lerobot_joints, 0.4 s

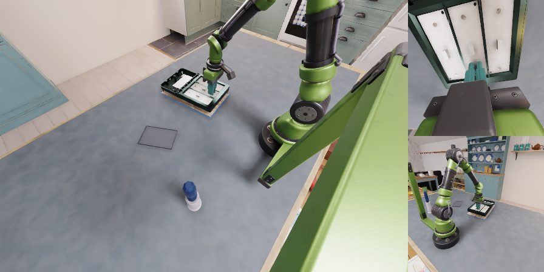R joints -5 21 -5 118 -8 45 -23, 374 4 65, 5 1 -100, 15 -99 0, 6. Camera 27 448 533, 36 -41 -84, -75 -67 0
{"j1.pos": -4.9, "j2.pos": 20.8, "j3.pos": -5.3, "j4.pos": 117.5, "j5.pos": -8.0, "j6.pos": 45.1, "j7.pos": -22.9, "grip.pos": 7}

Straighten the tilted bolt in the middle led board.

{"j1.pos": -3.7, "j2.pos": 18.0, "j3.pos": -4.4, "j4.pos": 122.1, "j5.pos": -4.3, "j6.pos": 37.2, "j7.pos": -22.6, "grip.pos": 0}
